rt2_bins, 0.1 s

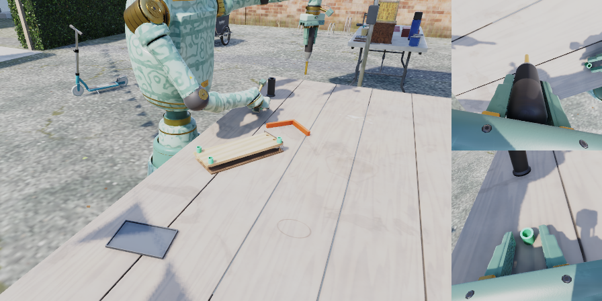R 326 227 23, -11 87 -47, 99 13 0, 34. L 477 430 292, -1 0 -100, -57 -82 0, 36. Base. Camera 808 -1164 577, -38 79 -48, 90 43 0

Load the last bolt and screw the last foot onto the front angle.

0 128 129 127 128 128 128 187 128 128 128 128 128 128 197 128 128 128
